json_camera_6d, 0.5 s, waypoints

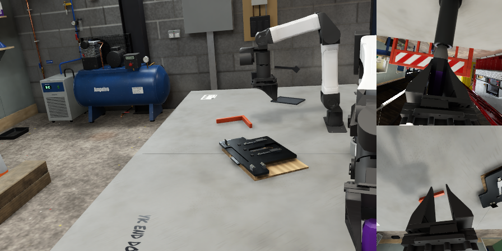R 361 -118 1518, 9 94 32, -6 33 -94, 30. L 281 208 557, -27 83 -49, 91 4 -42, 30. Camera 540, -10 -94 -32
{"right": {"position": [0.361, -0.118, 1.518], "rotation": [0.993, -0.068, -0.092, -0.064, 0.328, -0.942], "gripper": 0.030}, "left": {"position": [0.281, 0.208, 0.557], "rotation": [0.325, 0.557, 0.764, 0.908, 0.043, -0.418], "gripper": 0.030}}

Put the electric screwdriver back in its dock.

{"right": {"position": [0.361, -0.118, 1.518], "rotation": [0.994, -0.067, -0.092, -0.065, 0.328, -0.942], "gripper": 0.030}, "left": {"position": [0.282, 0.214, 0.561], "rotation": [0.326, 0.562, 0.760, 0.907, 0.041, -0.420], "gripper": 0.019}}
